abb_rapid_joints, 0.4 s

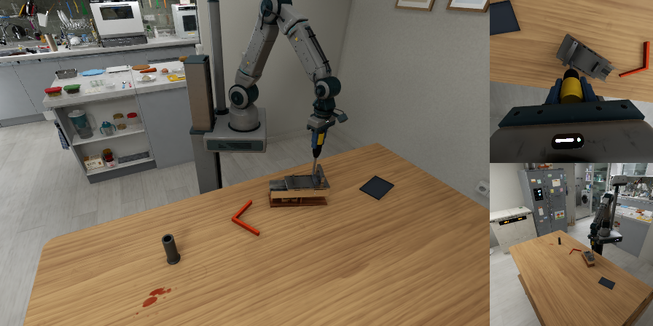R joints 27 17 -17 120 7 44 0, 369 -277 275, 1 0 -100, -76 -65 0, 34. Torso joints 580. Base. Camera 133 -1153 811, -5 81 -59, 100 5 -2
MoveAbsJ [26.8,17.2,-17.4,119.6,7.4,44.0,0.2], vmax, fine, tool0;
g_MoveTo 34.3;
Set_torso [580.4];
Set_base [0.0,0.0,0.0];

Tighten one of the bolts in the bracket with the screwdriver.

MoveAbsJ [26.8,17.6,-17.3,119.7,7.5,43.6,0.2], vmax, fine, tool0;
g_MoveTo 24.3;
